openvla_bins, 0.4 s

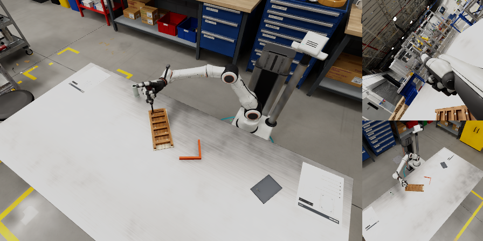R -173 -125 1186, 16 73 -66, -98 7 -16, 0, tips 80 141 111, 31 54 85, 7 51 76, -17 52 68, -40 54 86. Base. Camera 1847, 0 -63 -78

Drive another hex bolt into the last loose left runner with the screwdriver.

128 128 128 128 128 128 0 131 127 128 128 128 128 128 128 128 128 128 128 128 128 128 128 128 128
